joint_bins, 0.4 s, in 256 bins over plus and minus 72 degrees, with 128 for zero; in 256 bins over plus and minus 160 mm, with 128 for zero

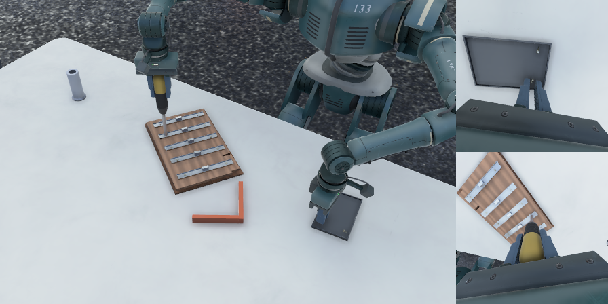R joints 95 61 -89 92 -88 95 0, 482 -356 939, 0 0 -100, 50 -87 -1, 33. L joints 84 35 -102 82 -93 74 136, 520 184 786, 1 0 -100, 100 -4 1, 11. Torso joints 333. Base. Camera 1266 364 1692, -62 -39 -68, -54 84 1

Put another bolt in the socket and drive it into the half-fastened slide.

127 128 128 128 128 127 128 1 127 128 128 127 127 127 128 25 128 128 128 128
